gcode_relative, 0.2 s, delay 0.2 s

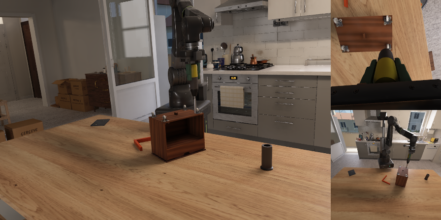R 398 223 351, 0 0 -100, -88 48 0, 37. Base. Camera 1569 683 503, -86 -45 -23, -45 89 -7

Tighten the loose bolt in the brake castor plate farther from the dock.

G91 G1 X0.0 Y0.0 Z1.1 A0.0 B0.0 C0.0 S27.2
